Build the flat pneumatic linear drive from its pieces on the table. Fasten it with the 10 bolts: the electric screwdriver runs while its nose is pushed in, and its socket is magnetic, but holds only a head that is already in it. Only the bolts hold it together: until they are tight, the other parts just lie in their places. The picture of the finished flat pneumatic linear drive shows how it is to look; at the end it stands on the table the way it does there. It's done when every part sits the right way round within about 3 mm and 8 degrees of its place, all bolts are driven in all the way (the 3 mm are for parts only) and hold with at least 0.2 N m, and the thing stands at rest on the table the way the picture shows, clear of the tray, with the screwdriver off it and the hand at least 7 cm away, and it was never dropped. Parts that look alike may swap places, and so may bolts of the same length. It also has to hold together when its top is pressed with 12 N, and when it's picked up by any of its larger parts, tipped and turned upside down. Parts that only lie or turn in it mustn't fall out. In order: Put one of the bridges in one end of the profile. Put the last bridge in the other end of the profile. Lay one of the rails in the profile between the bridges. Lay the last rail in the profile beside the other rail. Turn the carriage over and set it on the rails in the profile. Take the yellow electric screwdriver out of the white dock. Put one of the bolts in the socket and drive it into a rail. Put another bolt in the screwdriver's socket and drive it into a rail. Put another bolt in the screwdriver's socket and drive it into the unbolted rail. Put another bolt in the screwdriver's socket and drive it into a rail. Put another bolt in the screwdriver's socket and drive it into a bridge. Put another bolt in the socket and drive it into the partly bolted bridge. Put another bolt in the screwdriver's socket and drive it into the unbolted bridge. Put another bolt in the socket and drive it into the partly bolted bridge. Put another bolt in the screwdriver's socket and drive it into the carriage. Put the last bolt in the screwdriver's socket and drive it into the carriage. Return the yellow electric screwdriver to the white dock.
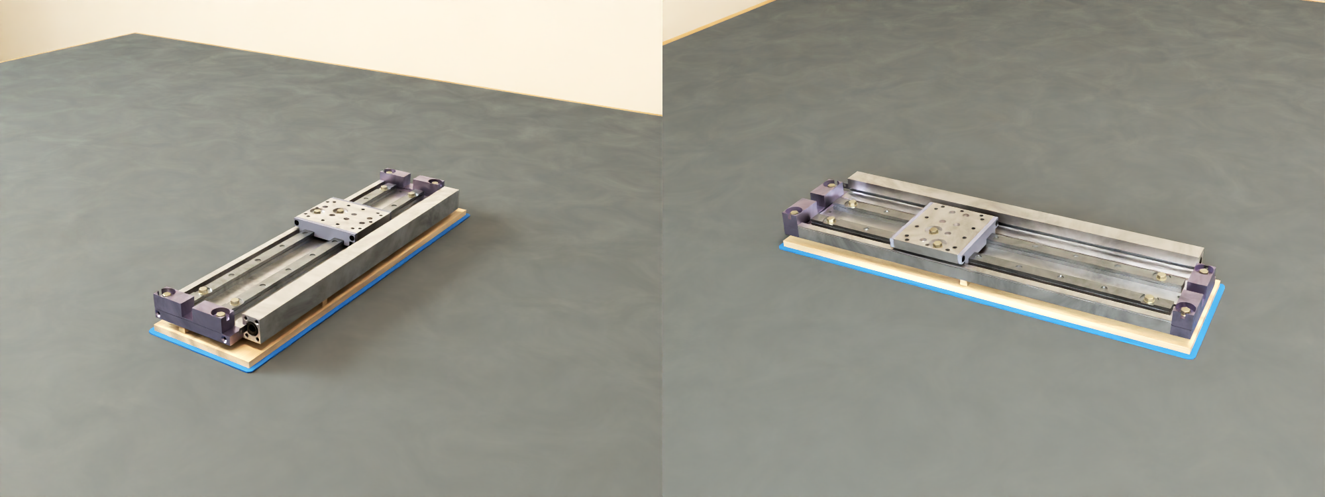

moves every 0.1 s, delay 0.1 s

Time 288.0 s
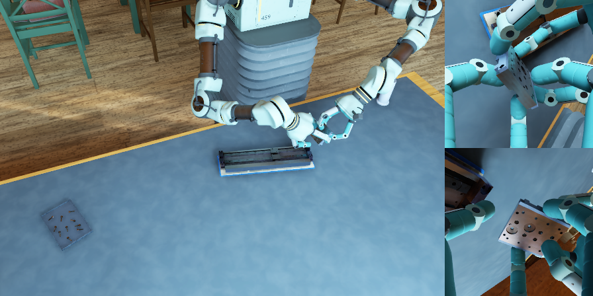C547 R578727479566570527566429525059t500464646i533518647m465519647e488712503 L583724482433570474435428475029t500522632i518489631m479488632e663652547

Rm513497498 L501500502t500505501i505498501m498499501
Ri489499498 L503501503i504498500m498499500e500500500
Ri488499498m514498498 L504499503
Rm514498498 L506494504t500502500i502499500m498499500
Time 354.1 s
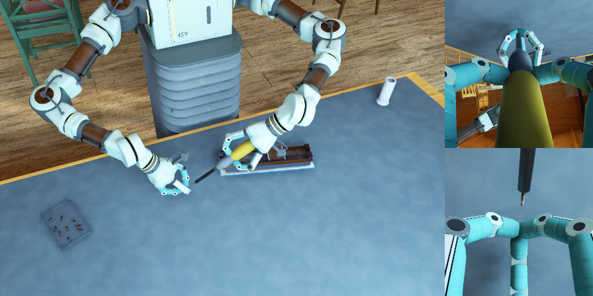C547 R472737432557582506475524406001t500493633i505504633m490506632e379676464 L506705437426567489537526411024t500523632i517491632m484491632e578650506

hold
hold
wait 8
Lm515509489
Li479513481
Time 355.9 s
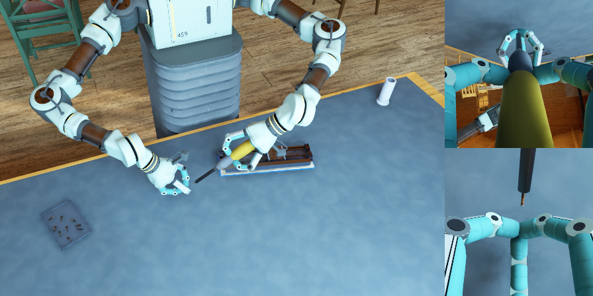C547 R472737432557582506475524406001t500493633i505504633m490506632e379676464 L506705437426567489537526411024t500523632i517491632m484492632e578650506

hold
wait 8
R498497501t500504497i495496496m503498498 L502496502
R495493500t500509494i489492490m510494493 L505493503
R489489497501503501500t500515489i483488482m516491486 L508489504497502498500
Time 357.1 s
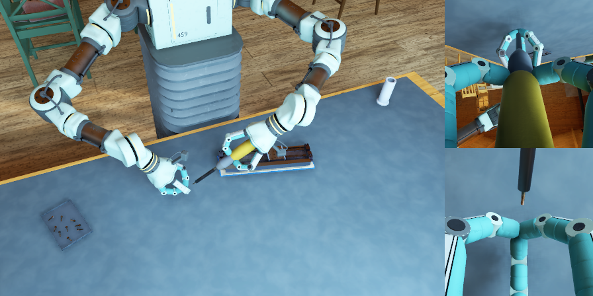C547 R472737432557582506475525406000t500494632i504503632m491505631e378676464 L506705437426567489537526411024t500523632i517491632m484492632e578650506

R482485494505509502500t500515487i481488479m518490483 L510486508494505495500
R475485493510517503500t500513490i483489484m515492487 L509484511489508491500
R470488493517527505500t500514489i481488481m517490485 L506485515485512487500
R470493494521534506500t500513489i482488482m516491485 L501488517481515483500
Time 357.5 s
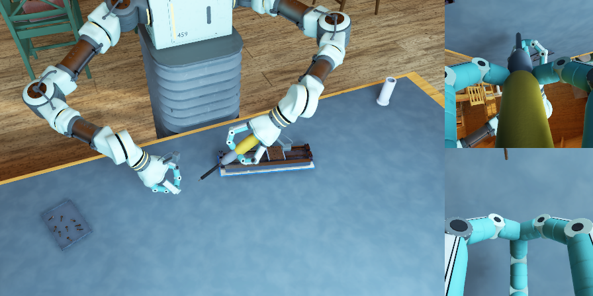C547 R464732430556583505462531413000t500495632i503504632m492504631e374673465 L510701439431571488532515407024t500523632i517491632m484492632e581646508

R470496494524540508500t500507493i489492489m511494491 L498490518480518481500
R471498494525542508500t500498499i500498498m503498499 L497491518481520480500
R472499494525544508500t500494501i506502501m499501502 L496491518482521479500
R472500495524544508500t500494501i506503501m498502502 L496491518483521478500
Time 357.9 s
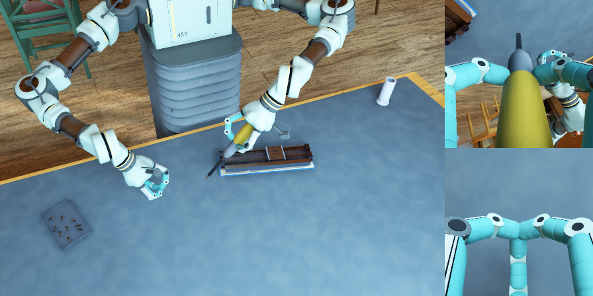C547 R453731427550586505424547455000t500493632i505503632m492504631e369671468 L509698445446582483510486401024t500523632i517491632m484492632e582635511

R471500495523545508500 L496490518484522478500
R471500495522545508500i503501500 L496490519486523478500
R471500495522546508500 L496490519487524478500
R472500495521546508500t500499500i502501500m499501500 L496490519488524478500
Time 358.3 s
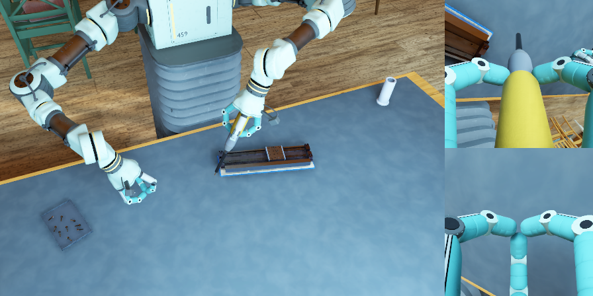C547 R442732425544590504411543517007t500488633i510506633m490506633e366669470 L508696451465591479476469408024t500523632i517491632m484492632e578622511

R472500495520546508500i501501500 L496491519490524478500
R472499495519547508500t500498500i501501500m499501500 L495492519492524477500e469465496
R472499495519547507500 L495492518493524477500
R472499494518547507500i501501500m498501500 L495494517495522478500
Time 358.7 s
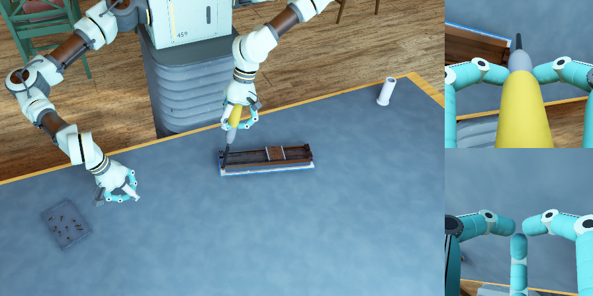C547 R432733422538593503436524573010t500487633i511506633m489507633e363668472 L507694457484595475441470425024t500523632i517491632m484492632e570609510

R471500495517548508500t500499500 L497500515496519482500
R472499495516548508500t500499500i501501500 L498505512498514486500
R471499495515548508500 L500509508499509492500
R472499495514548507500t500499500i502501500m499501500 L500508505500504496500
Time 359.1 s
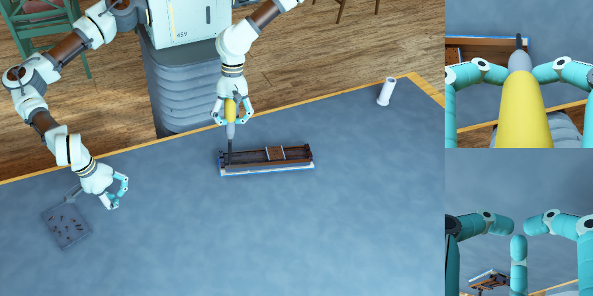C547 R421733420531595503489501599013t500486633i512507633m488507633e360667474 L506695462499596472420483442024t500523632i517491632m484492632e559600509

R471500495513549507500t500499500
R472500495512549507500t500498500m498501500 L500500502
R472500496512550507500
R472500496511550506500i501500500
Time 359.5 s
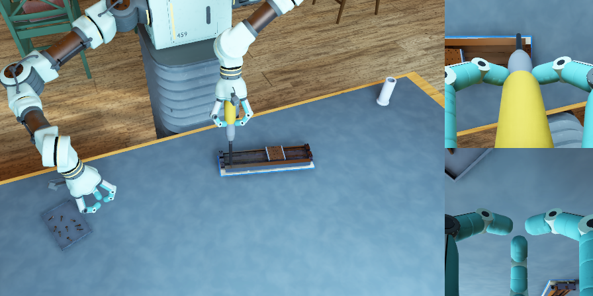C547 R410734418525597502548486586016t500484633i514508633m486508633e358666476 L506697462501596472419484444024t500523632i517491632m484492632e557601508

R471500496510550506500t500499500
R471499495509550506500t500499500i502501500m499501500
R471499494508550506500t500499500i501501500 Lm516508489
R471499494508550506500t500498500i501501500m498501500
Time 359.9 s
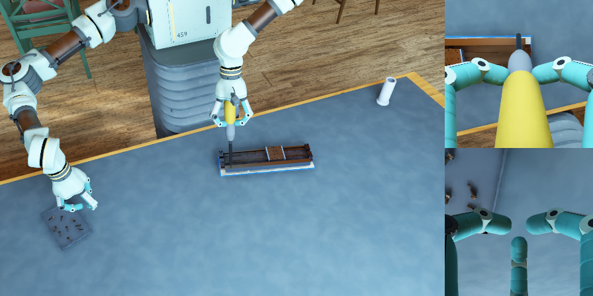C547 R399734416518598501591483538018t500483633i515509633m485509633e356665477 L506697462501596472419484444024t500523632i517491632m484492632e557601508

R471499495507550506500
R472499495506550506500i501501500
R472500495505550507500t500499500
R472500495504551506500t500499500i502501500m499500500
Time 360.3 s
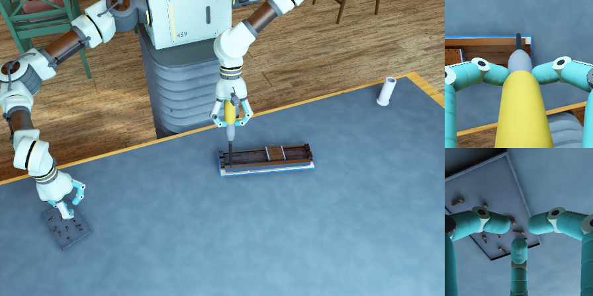C547 R388735413512599500596489475022t500481633i516509633m484510633e356665478 L506697462501596472419484444024t500523632i517491632m484492632e557601508

R472500495503551506500
R472500496502550506500t500499500m499501500
R475499496501546505500t500499500
R479499497501539504500
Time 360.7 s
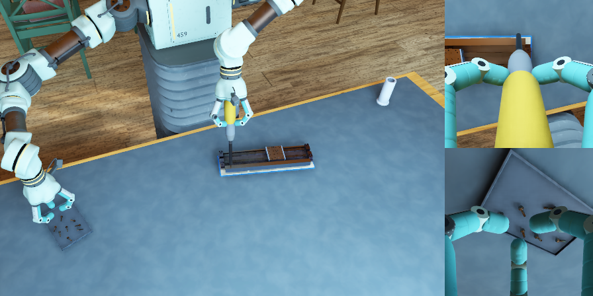C547 R377736411504600499563497422024t500480633i518510633m483510633e355666479 L506697462501596472419484444024t500523632i517491632m484492632e557601508

R484499498501528503500
R490499499500518502500
hold
R499498501500503501500
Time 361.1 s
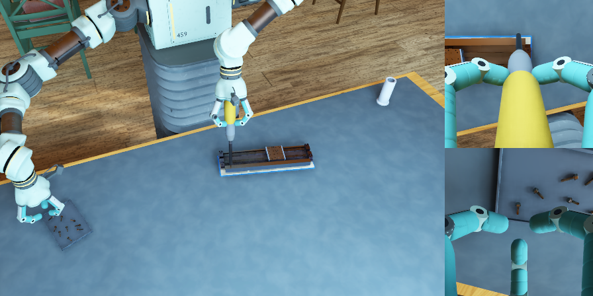C547 R371736410501600499533499406025t500480633i518510633m482511633e356666478 L506697462501596472419484444024t500523632i517491632m484492632e557601508

hold
hold
hold
hold
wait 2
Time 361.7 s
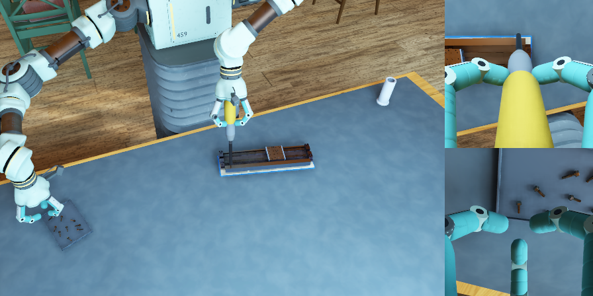C547 R371736410500600500532500405025t500480633i518510633m482511633e356666478 L506697462501596472419484444024t500523632i517491632m484492632e557601508

hold
hold
hold
hold
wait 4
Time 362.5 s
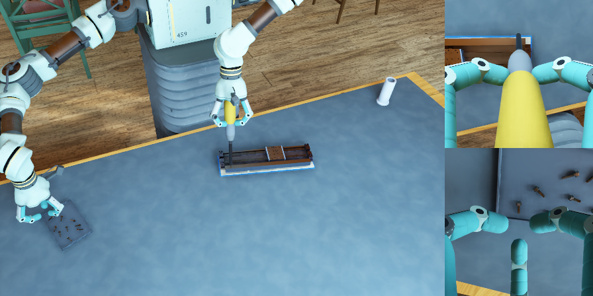C547 R371736410500600500532500405025t500480633i518510633m482511633e356666478 L506697462501596472419484444024t500523632i517491632m484492632e557601508

hold
hold
hold
hold
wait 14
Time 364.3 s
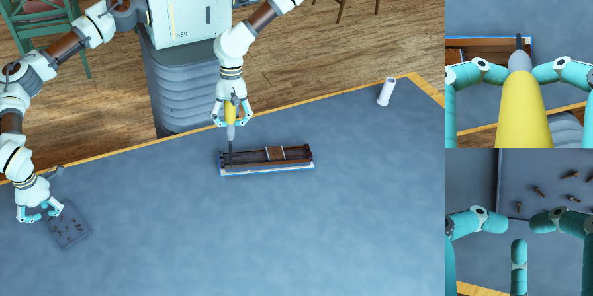C547 R371736410500600500532500405025t500480633i518510633m482511633e356666478 L506697462501596472419484444024t500523632i517491632m484492632e557601508

L500499505
L500499511
L499499521499500500500
L497499534
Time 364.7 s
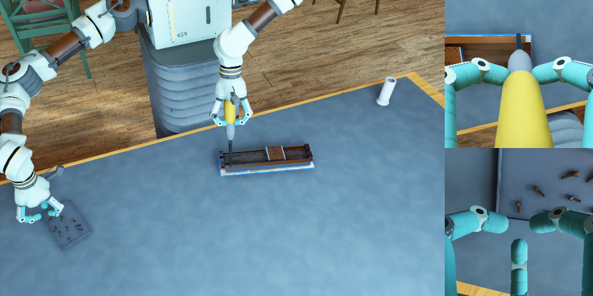C547 R371736410500600500532500405025t500480633i518510633m482511633e356666478 L506697464501596472419484444024t500523632i517491632m484492632e557601508

L496501542499500499500t501484489
L496504542e495494501
L497508534
L499510522i480515482
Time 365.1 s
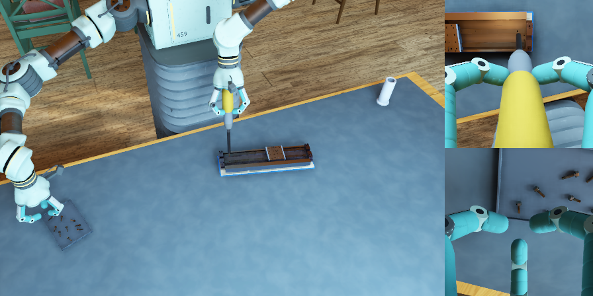C547 R371736410500600500532500405025t500480633i518510633m482511633e356666478 L505698478502596471419484444024t500523632i517491632m484491632e557598509

L500510511
R501499501 L501506504
L501503502
hold
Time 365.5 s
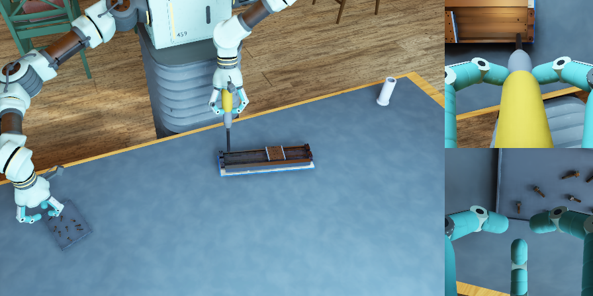C547 R371736410500600500532500405025t500480633i518510633m482511633e356666478 L504702481502596471419485444024t500523632i517491632m484491632e557600508

hold
hold
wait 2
L500498501
L500499500
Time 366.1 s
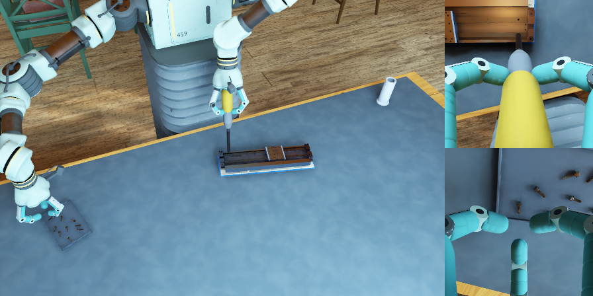C547 R371736410500600500532500405025t500480633i518510633m482511633e356666478 L504702481502596471419485444024t500523632i517491632m484491632e557600507

L501500500
L502500501i480514482
L503499502
L503499503
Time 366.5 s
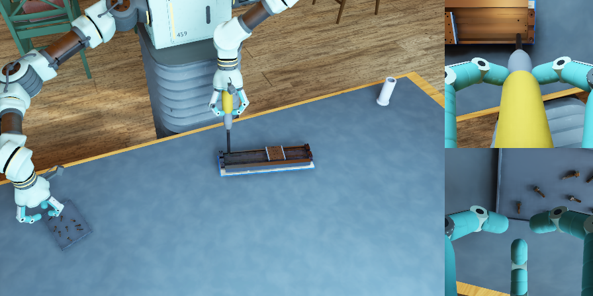C547 R371736410500600500532500405025t500480633i518510633m482511633e356666478 L505703481502596471419485444024t500523632i517491632m484491632e557601507

hold
L498498502
L495498501
L495499502
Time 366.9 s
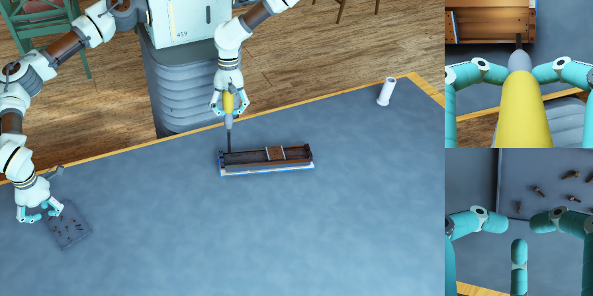C547 R371736410500600500532500405025t500480633i518510633m482511633e356666478 L505703481502596471419484444024t500523632i517491632m484491632e557601507

L498499502
L503499503
L506498503m515508488
hold
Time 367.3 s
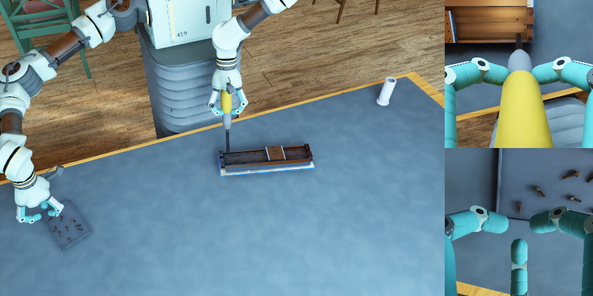C547 R371736410500600500532500405025t500480633i518510633m482511633e356666478 L504703481502596471419485444024t500523632i517491632m484491632e556601507

L503499503
L498499502
L495499502
L495498502
